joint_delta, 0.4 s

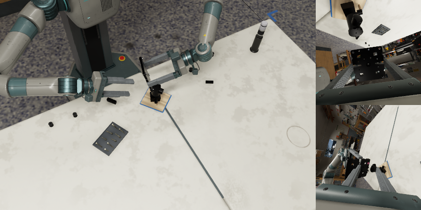R joints 75 63 -73 116 -64 33 -135, 609 -143 977, 33 86 -38, 5 -42 -90, 58. L joints 100 29 -111 82 -2 60 -106, 603 -37 987, -36 -87 -32, 89 -43 15, 116. Torso joints 581. Base. Camera 1322 -527 2128, -42 32 -85, 59 81 1

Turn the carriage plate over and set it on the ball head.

R609447429387357769431449 L653428379539329467539486 T499 B500500500
